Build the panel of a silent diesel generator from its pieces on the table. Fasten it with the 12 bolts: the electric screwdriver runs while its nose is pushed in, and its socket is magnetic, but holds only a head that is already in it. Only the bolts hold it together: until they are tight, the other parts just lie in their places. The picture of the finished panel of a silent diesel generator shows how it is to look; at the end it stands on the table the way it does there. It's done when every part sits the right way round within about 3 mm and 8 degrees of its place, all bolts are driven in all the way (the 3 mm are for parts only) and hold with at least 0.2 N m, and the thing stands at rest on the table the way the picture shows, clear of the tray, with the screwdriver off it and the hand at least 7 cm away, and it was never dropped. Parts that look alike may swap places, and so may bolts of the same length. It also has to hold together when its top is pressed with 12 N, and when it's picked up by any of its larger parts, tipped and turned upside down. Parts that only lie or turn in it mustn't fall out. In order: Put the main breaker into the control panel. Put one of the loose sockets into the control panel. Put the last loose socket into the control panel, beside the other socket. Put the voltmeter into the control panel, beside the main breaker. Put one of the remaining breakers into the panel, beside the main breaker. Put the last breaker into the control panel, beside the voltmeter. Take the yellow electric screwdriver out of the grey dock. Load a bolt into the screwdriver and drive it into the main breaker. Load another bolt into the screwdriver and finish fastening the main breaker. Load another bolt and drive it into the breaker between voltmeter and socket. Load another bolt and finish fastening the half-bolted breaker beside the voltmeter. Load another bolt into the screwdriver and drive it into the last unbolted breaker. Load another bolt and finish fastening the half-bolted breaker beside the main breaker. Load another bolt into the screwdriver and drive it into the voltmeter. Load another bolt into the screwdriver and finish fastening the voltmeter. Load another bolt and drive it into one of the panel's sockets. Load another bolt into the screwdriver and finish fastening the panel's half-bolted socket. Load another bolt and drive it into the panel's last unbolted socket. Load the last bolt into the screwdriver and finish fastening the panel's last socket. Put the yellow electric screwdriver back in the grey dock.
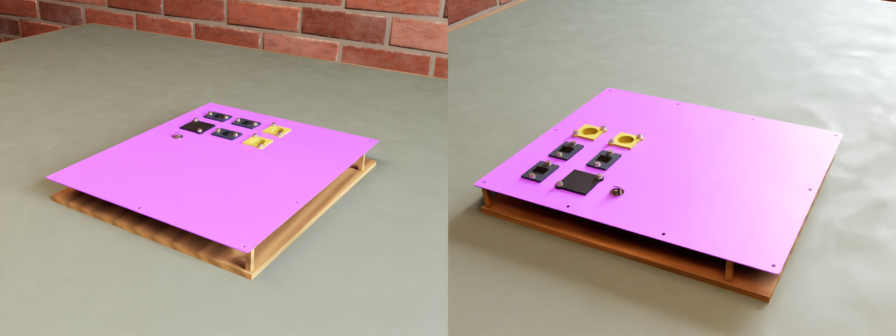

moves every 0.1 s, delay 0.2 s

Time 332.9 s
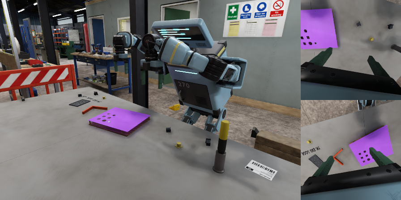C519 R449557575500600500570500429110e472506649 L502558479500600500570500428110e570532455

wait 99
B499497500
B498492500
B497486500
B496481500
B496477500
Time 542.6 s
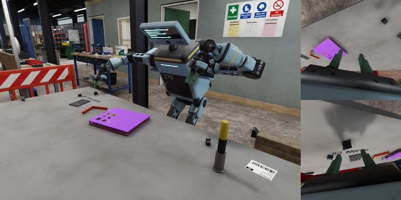C519 R373613679482576438594495466059e454546730 L554559497459591491522500403049e646541509

R496503497506497498500
R495506496509496497500
R494510496511495496490
R494515497510496497500
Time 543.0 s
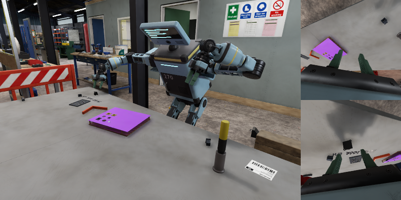C519 R372614678486581443595495469059e453547728 L554559498459591491522500403049e646541509

R495518497508497498500
R498519499
R500518500501500500494
R500515501500500500500
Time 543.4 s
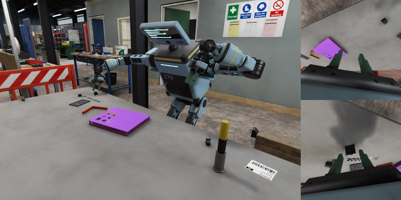C519 R370620676492588453596495473049e447550721 L553559497459591491522500403049e646541509

R500511501
R500507500
R500504499
R500502500
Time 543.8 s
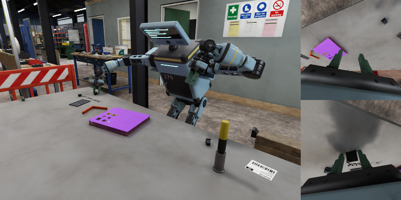C519 R370627677492588454596494474043e445552719 L553559497459591491522500403049e646541509

hold
hold
R500500500500500500460
R500500500500500500460
R500500500500500500462
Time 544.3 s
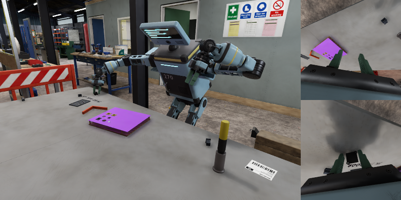C519 R370627677492588454596495473043e445552719 L554559497459591491522500403049e646541509

hold
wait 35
R500498500
R500494500
R500488500
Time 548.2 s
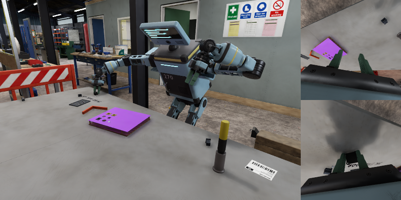C519 R370627677492588454596495473033e445552719 L554559497459591491522500403049e646541509

R500480499
R501474498
R502470496501498501500
R504471490502495502500
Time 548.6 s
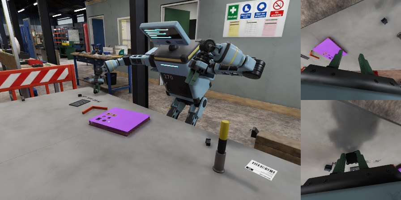C519 R370623677492588454596495473033e446551720 L553559497459591491522500403049e646541509

R508477481503492503500
R511485471504489505500
R513493461505485506500
R515498455506482507500
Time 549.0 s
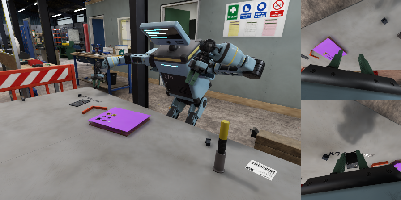C519 R371611673492589455598498478033e448548723 L554559498459591491522500403049e646541509

R516500453506480509500
R517501453506480510500
R517501454506480510500
R516500453506480510500e487502480
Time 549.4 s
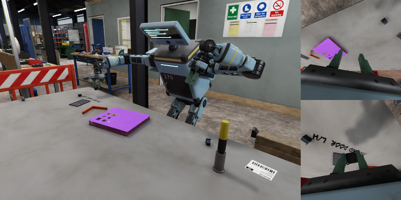C519 R378608656493592461600509503033e445549719 L553559497459591491522500403049e646541509

R515500453506479510500 Le500500500
R516500453505479510500e486501476
R516501454505479511500
R514497454504479512500
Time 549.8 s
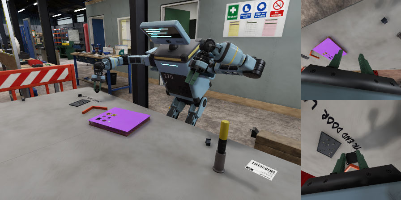C519 R386608633489594468589523538033e439551711 L553559497459591491522500403049e646540510

R517501454505479512500
R516499453504480512500e488501469
R517499451504479512500
R517499451504478512500
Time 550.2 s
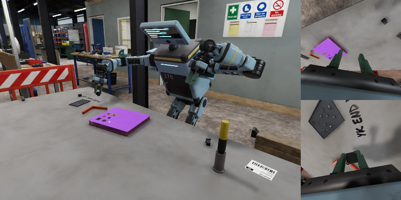C519 R393608612483594470567533566033e434552699 L553559497459591491522500403049e646540510

R517500452504478513500
R516501453503479513500
R516501452503478513500e495500462
R516502453503478514500
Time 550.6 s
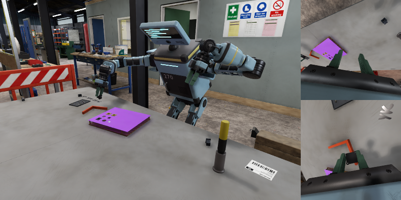C519 R400608591475592469534538586033e429553683 L554559497459591491522500403049e646541510

R515500453503478514500
R515499452502478514500
R515498452502478515500e503498462
R517498451502478515500
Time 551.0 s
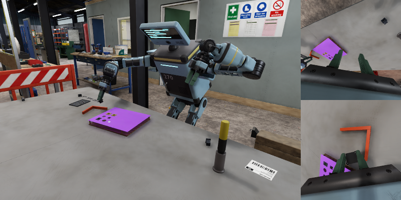C519 R406609572468588465501537593033e428554666 L554559497459591491522500403049e646541509

R517498451502478515500 L500500500
R517499452501478515500
R517499452501478515500e511499464
R518499451501478516500
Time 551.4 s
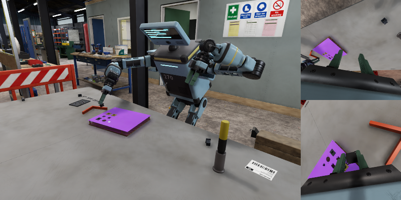C519 R414608548462581455457528586033e430554649 L554559497459591491522500403049e646541509

R517499451500479516500
R515502456500481514500
R512506465500485512500
R509509474500489509500e512503480
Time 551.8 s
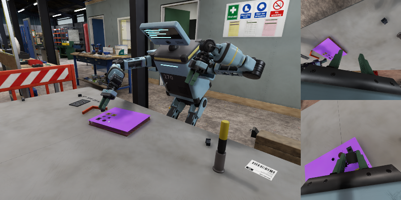C519 R422608526461572443426512566033e436554632 L553559497459591491522500403049e646541509

R505511485500493505500
R502510493500496502500
R500509498
R499506500
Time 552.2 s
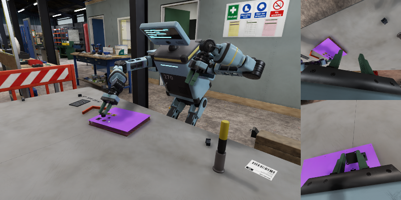C519 R426611514462567437415501552033e441556623 L553560497459591491522500403049e646541509

hold
hold
hold
hold
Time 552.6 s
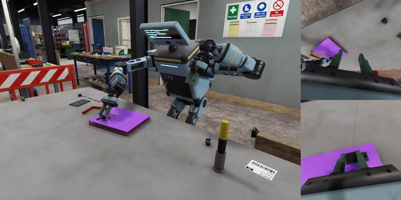C519 R426614513463567436414500550033e442558623 L553559498459591491522500403049e646541509

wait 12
R501501499
R501502498
R501503497
R501503497
R502502498
hold
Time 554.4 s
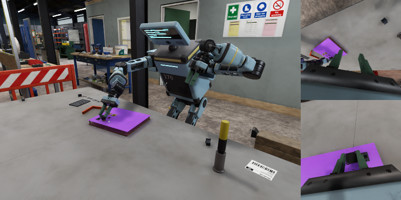C519 R426615513463567436414500550033e443558622 L553559498459591491522500403049e646541509

hold
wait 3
R500501500
R500502500
R500503500
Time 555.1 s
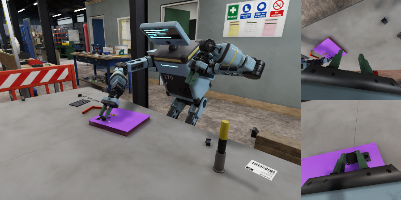C519 R427615512463567436414500550033e443559621 L553559498459591491522500403049e646541509

R500504500
R500505500
R500504499
R500500500
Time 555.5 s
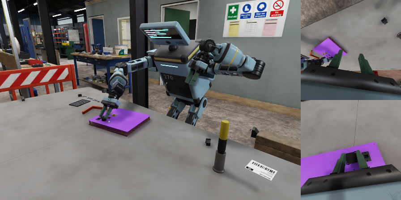C519 R427617512463567436414500550033e443559621 L553559498459591491522500403049e646541509

R500500500
hold
hold
hold
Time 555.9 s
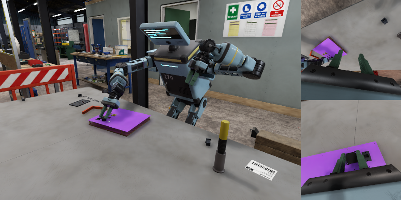C519 R427617512463567436414500550033e443560621 L553559497459591491522500403049e646541509

hold
hold
hold
R500501500
hold
R500502500
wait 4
R500501499
R499501500
hold
R499502501
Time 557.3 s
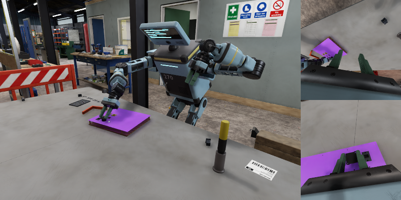C519 R427617512462567436414500550033e443560621 L554559498459591491522500403049e646541509

R500502501
R501501501
R502502501
hold
